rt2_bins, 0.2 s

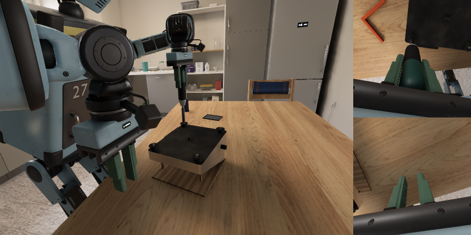R 395 -306 216, 0 0 -100, -18 -98 0, 20. L 387 158 305, 0 -1 -100, -35 -94 1, 33. Base. Camera 566 -530 419, -27 90 -34, 96 27 -7

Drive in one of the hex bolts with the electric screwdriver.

0 128 128 128 128 128 128 208 129 129 128 128 128 128 203 128 128 128
